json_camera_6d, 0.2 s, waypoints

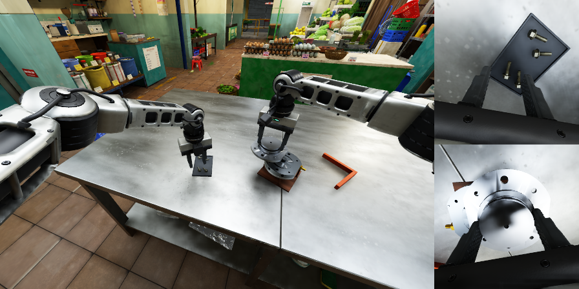R 191 -5 555, 0 77 64, -85 -33 40, 69. L -77 71 614, 0 77 63, 93 -24 29, 44. Base. Head 0 40. Camera 496, 0 -77 -64
{"right": {"position": [0.191, -0.005, 0.555], "rotation": [-0.520, 0.542, -0.660, -0.854, -0.333, 0.399], "gripper": 0.069}, "left": {"position": [-0.077, 0.071, 0.614], "rotation": [-0.376, -0.587, 0.717, 0.927, -0.241, 0.288], "gripper": 0.044}, "base": [0.000, 0.000, 0.000], "head": [0.002, 0.699]}

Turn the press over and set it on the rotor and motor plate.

{"right": {"position": [0.225, 0.004, 0.553], "rotation": [-0.526, 0.540, -0.657, -0.851, -0.336, 0.405], "gripper": 0.059}, "left": {"position": [-0.077, 0.071, 0.614], "rotation": [-0.376, -0.587, 0.717, 0.927, -0.241, 0.289], "gripper": 0.044}, "base": [0.000, 0.000, -0.001], "head": [0.002, 0.699]}
